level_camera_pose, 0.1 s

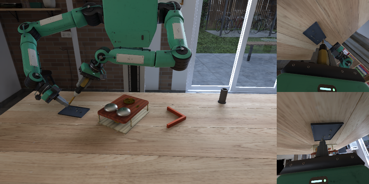R -402 484 859, 73 68 -4, 5 0 100, 0. L -300 369 857, -62 78 2, -69 -53 -50, 28. Base. Camera 537, 0 43 90, 100 1 0
R400621465573568496505500600000 L425592464438578502431447450028 B500500500

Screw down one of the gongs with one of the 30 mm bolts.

R400620465574567496505500600000 L426591464438578502431447450000
